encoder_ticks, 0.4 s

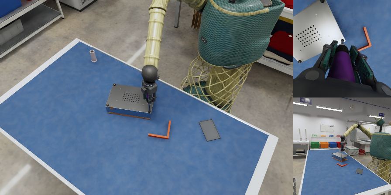R joints 128 -12 42 81 -31 -56 -135, 732 238 1002, 0 -1 -100, -19 98 -1, 35. Torso joints 641. Base. Camera 1093 976 2132, -25 -54 -81, -90 43 -1
3507,1911,2525,2966,1690,1405,510,35,641,0,0,2048

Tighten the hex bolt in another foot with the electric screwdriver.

3503,1910,2523,2967,1688,1411,511,25,641,0,0,2048
